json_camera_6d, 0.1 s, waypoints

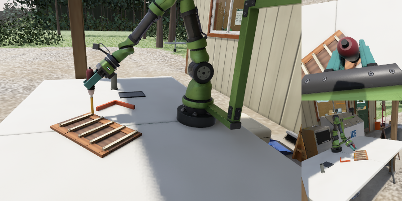R -263 -70 882, -73 68 -3, -32 -32 89, 35. Camera 382, 2 -94 -33
{"arm": {"position": [-0.263, -0.070, 0.882], "rotation": [-0.598, -0.662, -0.452, -0.324, -0.316, 0.891], "gripper": 0.035}}

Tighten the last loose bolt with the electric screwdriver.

{"arm": {"position": [-0.262, -0.064, 0.885], "rotation": [-0.600, -0.661, -0.450, -0.319, -0.317, 0.893], "gripper": 0.025}}
